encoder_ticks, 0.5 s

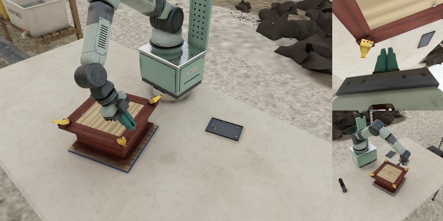R joints -6 49 20 87 12 56 -92, 454 219 957, -31 33 -89, -93 -29 21, 6. Camera 862 762 1583, -56 -52 -64, -68 73 0
1982,2608,2271,3044,2185,2687,998,6

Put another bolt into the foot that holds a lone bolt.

1987,2648,2272,2970,2067,2654,831,0
